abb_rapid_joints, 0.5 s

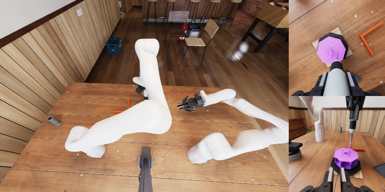R joints -76 97 -89 117 26 61 79, 339 -237 179, -16 95 -26, 99 17 1, 12. L joints -92 -54 -79 87 -54 101 -144, 372 15 274, 0 0 -100, 50 87 0, 34. Camera -85 4 819, 62 3 -79, 5 -100 0
T_ROB_R: MoveAbsJ [-75.6,97.4,-88.9,116.9,25.8,60.5,79.2], vmax, fine, tool0;
T_ROB_R: g_MoveTo 12.0;
T_ROB_L: MoveAbsJ [-92.4,-54.2,-78.6,86.6,-54.1,101.3,-143.7], vmax, fine, tool0;
T_ROB_L: g_MoveTo 33.9;

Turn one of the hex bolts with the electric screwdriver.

T_ROB_R: MoveAbsJ [-75.6,97.3,-88.9,116.9,25.8,60.5,79.1], vmax, fine, tool0;
T_ROB_L: MoveAbsJ [-91.8,-55.8,-79.4,89.6,-55.3,99.1,-142.5], vmax, fine, tool0;
T_ROB_L: g_MoveTo 0.0;
